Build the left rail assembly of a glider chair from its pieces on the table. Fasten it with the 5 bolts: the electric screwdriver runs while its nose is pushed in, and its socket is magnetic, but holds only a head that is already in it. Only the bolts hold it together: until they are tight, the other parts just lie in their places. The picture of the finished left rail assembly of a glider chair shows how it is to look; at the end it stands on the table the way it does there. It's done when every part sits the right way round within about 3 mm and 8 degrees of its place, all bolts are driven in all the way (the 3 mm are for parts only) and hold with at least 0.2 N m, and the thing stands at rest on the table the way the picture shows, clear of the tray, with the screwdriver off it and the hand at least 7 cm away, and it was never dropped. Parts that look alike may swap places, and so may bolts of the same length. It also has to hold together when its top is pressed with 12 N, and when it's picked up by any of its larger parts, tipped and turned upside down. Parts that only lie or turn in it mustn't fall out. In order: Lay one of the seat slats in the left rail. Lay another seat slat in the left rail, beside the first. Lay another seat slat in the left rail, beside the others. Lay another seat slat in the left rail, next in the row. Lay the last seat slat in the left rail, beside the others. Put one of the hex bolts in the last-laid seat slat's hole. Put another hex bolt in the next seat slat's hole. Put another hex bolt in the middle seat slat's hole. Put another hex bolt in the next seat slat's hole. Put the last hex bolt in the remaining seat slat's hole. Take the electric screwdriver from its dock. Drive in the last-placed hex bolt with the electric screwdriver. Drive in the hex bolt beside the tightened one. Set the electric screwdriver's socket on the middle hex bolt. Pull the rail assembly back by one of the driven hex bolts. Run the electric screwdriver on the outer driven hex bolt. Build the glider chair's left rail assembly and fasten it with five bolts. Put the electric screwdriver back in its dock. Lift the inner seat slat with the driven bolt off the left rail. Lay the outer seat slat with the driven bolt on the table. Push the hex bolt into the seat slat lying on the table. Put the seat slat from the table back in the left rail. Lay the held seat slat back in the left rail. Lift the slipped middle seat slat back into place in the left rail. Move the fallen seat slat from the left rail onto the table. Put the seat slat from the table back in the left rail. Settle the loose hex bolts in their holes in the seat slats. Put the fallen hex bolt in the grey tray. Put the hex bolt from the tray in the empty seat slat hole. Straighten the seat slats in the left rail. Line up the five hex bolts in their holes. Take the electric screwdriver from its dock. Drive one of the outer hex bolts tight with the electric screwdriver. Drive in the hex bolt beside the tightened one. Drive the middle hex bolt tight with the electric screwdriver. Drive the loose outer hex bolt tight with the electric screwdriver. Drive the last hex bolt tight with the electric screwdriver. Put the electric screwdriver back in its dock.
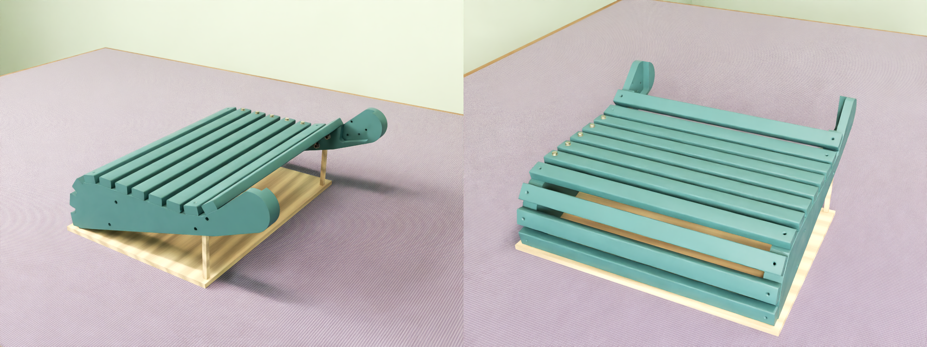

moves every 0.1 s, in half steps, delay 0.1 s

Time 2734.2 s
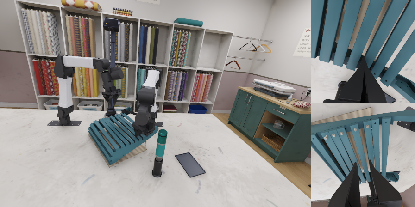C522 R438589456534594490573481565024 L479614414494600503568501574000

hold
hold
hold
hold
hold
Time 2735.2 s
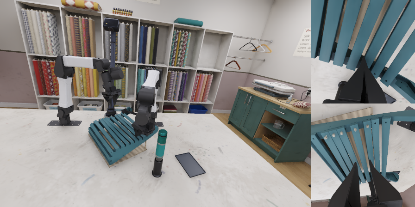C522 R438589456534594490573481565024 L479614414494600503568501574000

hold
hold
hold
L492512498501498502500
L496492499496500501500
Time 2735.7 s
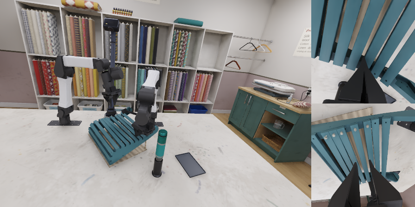C522 R438589456534594490573481565024 L479614414494600503568501574000

L499474498489500501530
L501458498483500501500
L500444500479500502500
L500434500474500503500
L500434500474500503500
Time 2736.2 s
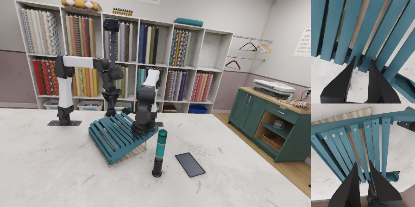C522 R438589456534594490573481565024 L479612414494600501568503573030

L500448500
L500466500487500502500
hold
hold
hold
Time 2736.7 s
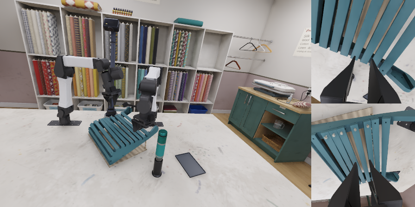C522 R438589456534594490573481565024 L479605414493599492568511573030

hold
hold
hold
hold
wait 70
R501494502501502498492 L500484500493502502532
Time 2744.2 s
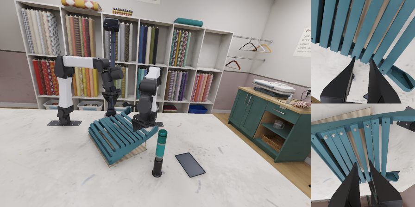C522 R438589456534594490573481565024 L479605414493599491568511573030

R499512512505504506500 L506478495489504503500
R495528524511512512500 L512466493481508507500
R497538532518522516500 L519446491472514510500
R496546541523530519500 L526430489463520514500
R496552543527532522500 L527424487459522513500
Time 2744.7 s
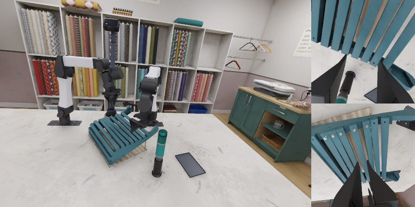C522 R438589457534594491575480564016 L480603414492599489568514572062

R496550541527534522500 L522424488457524512500
R495542538525532520500 L517428486460524509500
R496538536523534519500 L517430484458524508500
R496540541525538522500 L523422480453526505500
R495544544526544524500 L530410477445530503500
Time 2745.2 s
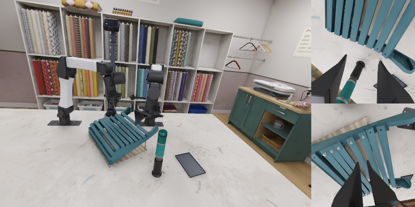C522 R439595462526596496585479549016 L485593413485595472573530562062

R497550547528548527500 L535398475438532498500
R495552546527550529500 L536394475435534495500
R494554540524546530500 L537396473432536490500
R494554534521538529500 L537404473433536487500
R496554526517528528500 L537420473436536483500
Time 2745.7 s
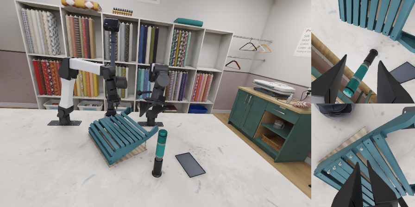C522 R439600467517599503595483528016 L491581411481585451579543543062

R494554519513518527500 L538430471439536480500
R495548515 L541436468440534476500
R494540513507506519500 L542442464441532472500
R493530510506504514500 L543450459443532468500
L543452452443530467500
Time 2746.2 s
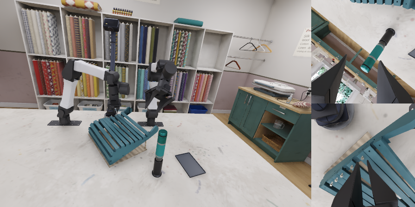C522 R440606468508600507598492516016 L497570408479569431588544518062

L546458445442528462500
L550466437441528460500
L549480431442526458500
L551498425442524458500
L552526417447522459500
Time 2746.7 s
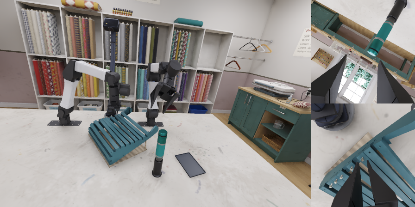C522 R440607468506600507599493515016 L505566401480553418595531497062

L548550414451522461500
L543566419454518464500
L537580425458518467500
L529594438463516470500
L519606451466514473500
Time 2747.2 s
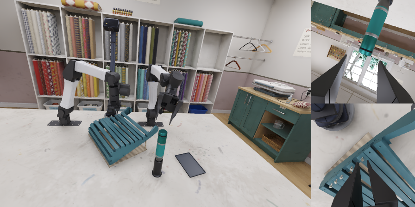C522 R440607468506600507599493515016 L512576390480540410598512483062

L503608468469514476500
L492600479471514479500
L487580488473512484500
L486554490475510486500
L488524490
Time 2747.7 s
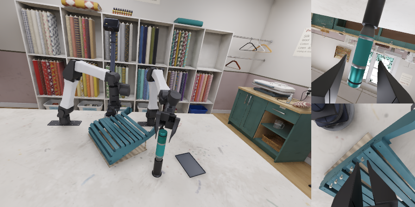C522 R440607468506600507599493515016 L512598387478534409597501477062

L491502489482508491500
hold
hold
hold
hold
